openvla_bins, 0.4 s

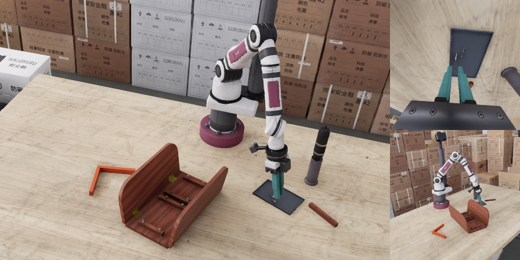R 274 206 1696, 12 88 46, 64 -42 64, 13. Camera 1195, 7 -80 -59

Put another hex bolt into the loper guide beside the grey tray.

127 127 129 140 173 160 43
